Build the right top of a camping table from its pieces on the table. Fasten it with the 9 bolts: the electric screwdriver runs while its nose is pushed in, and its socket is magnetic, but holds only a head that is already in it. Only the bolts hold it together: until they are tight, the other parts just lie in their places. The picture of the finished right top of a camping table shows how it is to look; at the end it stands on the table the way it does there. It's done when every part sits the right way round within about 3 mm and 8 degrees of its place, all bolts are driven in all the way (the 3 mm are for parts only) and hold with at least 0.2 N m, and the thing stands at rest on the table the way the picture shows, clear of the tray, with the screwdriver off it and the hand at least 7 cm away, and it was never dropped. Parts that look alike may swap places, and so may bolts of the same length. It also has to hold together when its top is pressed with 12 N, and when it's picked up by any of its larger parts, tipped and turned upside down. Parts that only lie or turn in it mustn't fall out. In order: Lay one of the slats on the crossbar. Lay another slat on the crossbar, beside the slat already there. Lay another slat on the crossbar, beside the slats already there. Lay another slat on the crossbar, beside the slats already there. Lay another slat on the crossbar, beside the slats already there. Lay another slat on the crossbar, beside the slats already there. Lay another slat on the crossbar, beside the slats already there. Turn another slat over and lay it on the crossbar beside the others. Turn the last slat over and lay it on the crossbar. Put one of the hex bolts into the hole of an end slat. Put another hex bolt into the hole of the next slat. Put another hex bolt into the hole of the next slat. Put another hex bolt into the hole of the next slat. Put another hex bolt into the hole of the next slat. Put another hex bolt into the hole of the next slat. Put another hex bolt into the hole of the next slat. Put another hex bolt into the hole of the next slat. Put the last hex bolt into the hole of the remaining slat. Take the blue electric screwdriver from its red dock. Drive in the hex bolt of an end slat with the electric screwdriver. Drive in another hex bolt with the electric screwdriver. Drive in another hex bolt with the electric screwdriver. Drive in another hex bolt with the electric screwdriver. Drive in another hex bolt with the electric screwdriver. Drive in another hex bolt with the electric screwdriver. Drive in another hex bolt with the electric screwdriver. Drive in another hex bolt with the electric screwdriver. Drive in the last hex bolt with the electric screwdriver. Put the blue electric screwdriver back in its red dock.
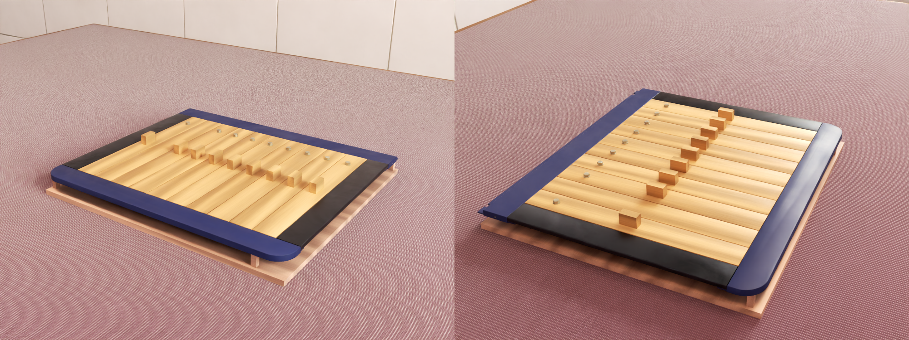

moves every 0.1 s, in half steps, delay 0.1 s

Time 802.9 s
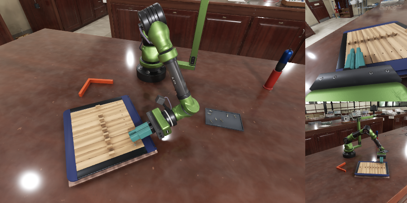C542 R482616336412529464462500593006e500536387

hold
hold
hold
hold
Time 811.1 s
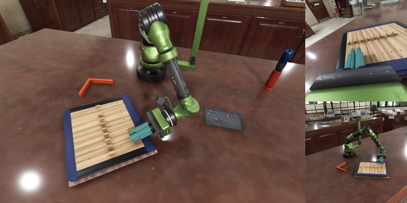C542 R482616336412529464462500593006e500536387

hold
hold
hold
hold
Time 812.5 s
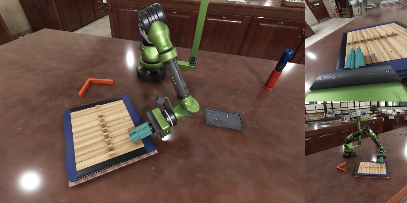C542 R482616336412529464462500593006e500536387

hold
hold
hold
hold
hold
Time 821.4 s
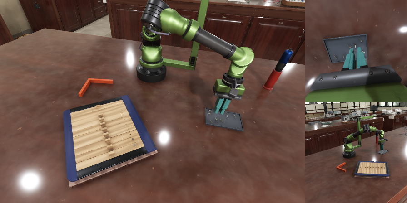C542 R569617369492599491402493516011e502533388

R497512486
R496520477500498500500
R495524473
R496528477500498500500
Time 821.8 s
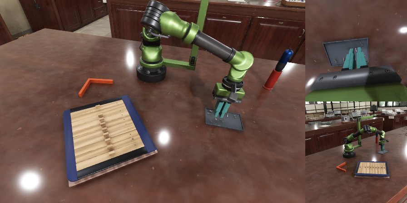C542 R568620366492599491401493516011e502534387

R497528484
R498522493
R499514497
R500508500
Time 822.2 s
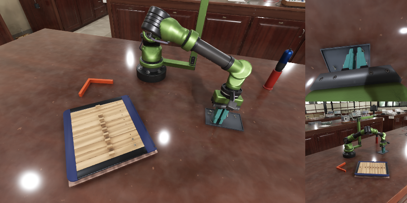C542 R567625363492599491401493515011e503538386

hold
R500502500
hold
R500500500500500500489
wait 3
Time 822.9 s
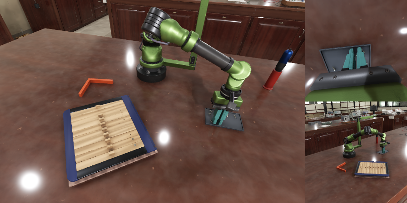C542 R567626363492599491401493515011e503538385

hold
hold
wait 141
R500496500
R500478500e493494502
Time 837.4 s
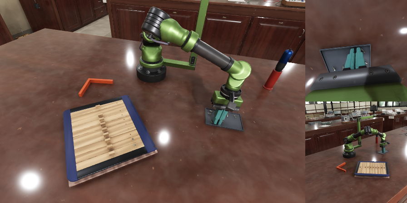C542 R567625363492599491401493515006e503538385

R497456501
R490432498496504500500
R477420494489510502500
R448428485477520504500e464440540
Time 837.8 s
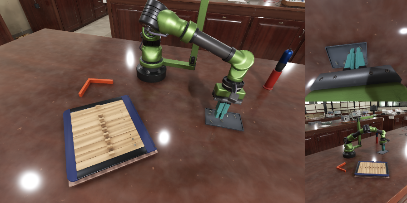C542 R566615363492599489402494517006e501534388

R421444477468528507500
R402462470462534510500
R395476468460536515500
R390486468460536517500e487462540
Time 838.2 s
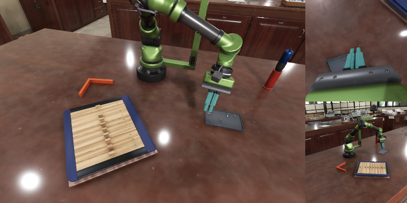C542 R549604358482593468408495539006e493521398

R391490473461536520500
R389492472461538524500
R389490472462538527500e517488513
R389492472464536529500
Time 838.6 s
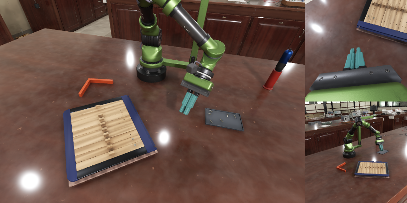C542 R525602351457576451423497563006e491514405

R389494472467536531500
R390496474470536534500
R391498477472536535500e523530466
R392504482475536538500
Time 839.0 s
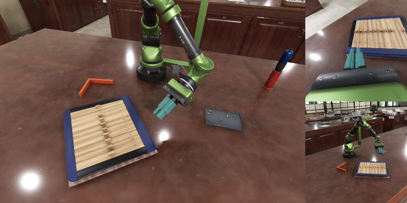C542 R502600346429551451442499582006e496514404

R397514484478534537500
R418534487485528531500
R440548491489520524500
R468548495495510513500e508556460
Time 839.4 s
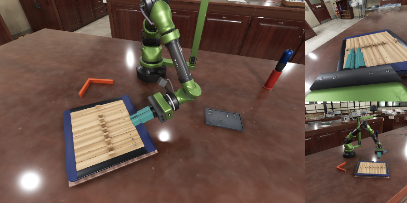C542 R482605343410526464463500593006e501524394

R491540497
R501528498
R500518500
R502510501
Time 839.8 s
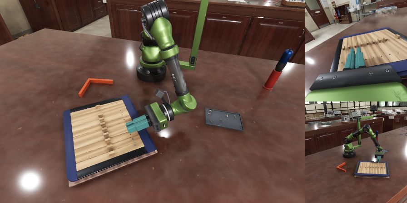C542 R479612342409522466465500594006e502533388

R502506501
hold
R500502500
hold
hold
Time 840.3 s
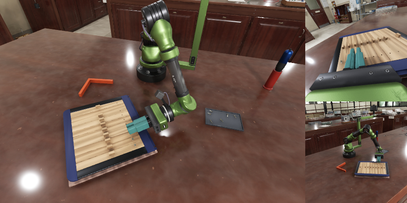C542 R479613342409522466465500594006e502534388

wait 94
R500502500503500499500
R499502497503500497500
R499502497
R500502500
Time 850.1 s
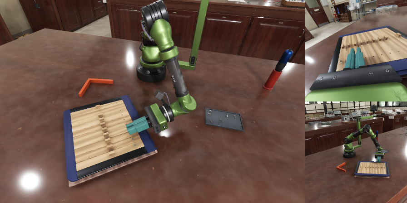C542 R479614342409524466465499594006e502534388

R500504500
R500504500
R500504500
hold
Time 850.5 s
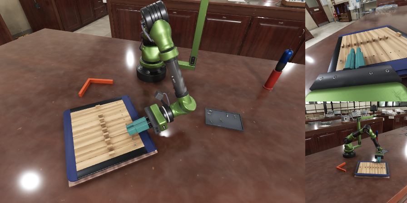C542 R479614342409524466465499594006e501534388

R500504500
hold
hold
hold
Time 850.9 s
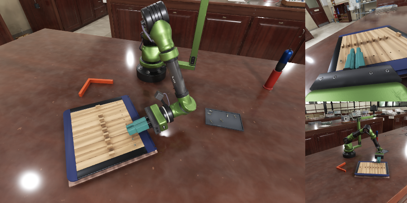C542 R479614342409524466465499594006e502534387

hold
hold
hold
hold
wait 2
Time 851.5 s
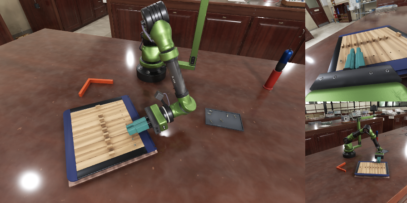C542 R479614342409524466465499594006e502534387

hold
hold
hold
hold
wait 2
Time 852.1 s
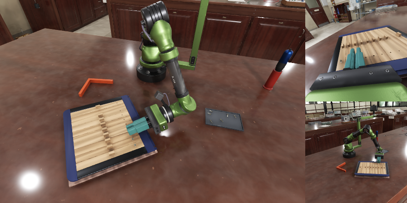C542 R479614342409524466465499594006e502534387

hold
hold
hold
hold
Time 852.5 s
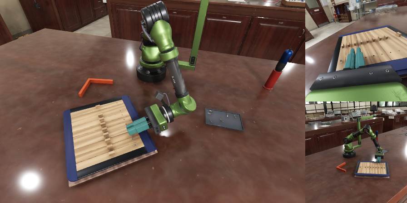C542 R479614342409524466465499594006e502534387

hold
hold
hold
hold
hold
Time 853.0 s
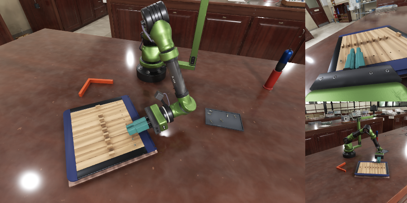C542 R479614342409524466465499594006e502534387

hold
hold
hold
hold
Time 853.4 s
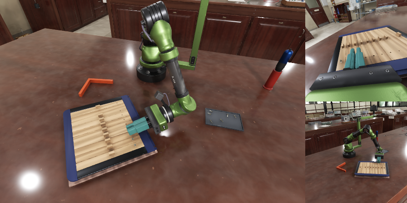C542 R479614342409524466465499594006e502534387

hold
hold
hold
hold
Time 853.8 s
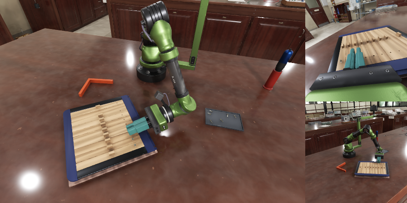C542 R479614342409524466465499594006e502534387

hold
hold
hold
hold
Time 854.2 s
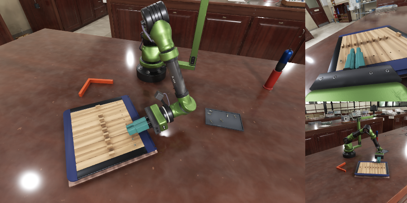C542 R479614342409524466465499594006e502534387

hold
hold
hold
hold
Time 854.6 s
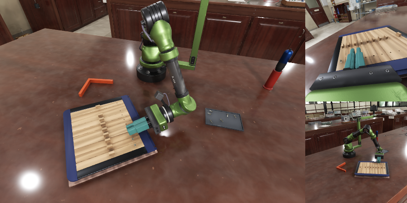C542 R479614342409524466465499594006e502534387

hold
hold
hold
hold
hold
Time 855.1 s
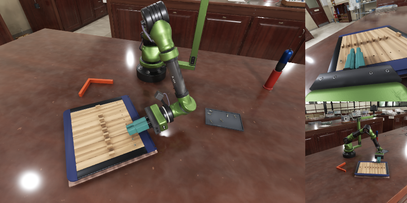C542 R479614342409524466465499594006e502534387

hold
hold
hold
hold
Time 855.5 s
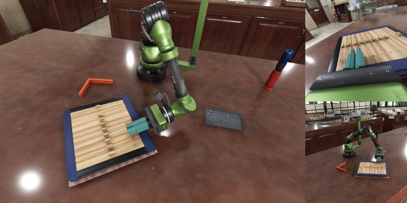C542 R479614342409524466465499594006e502534387

hold
hold
hold
hold
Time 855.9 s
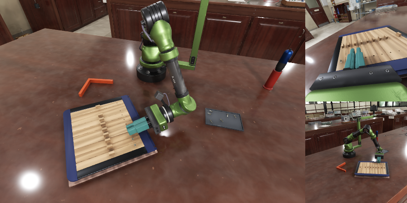C542 R479614342409524466465499594006e502534387

hold
hold
hold
hold
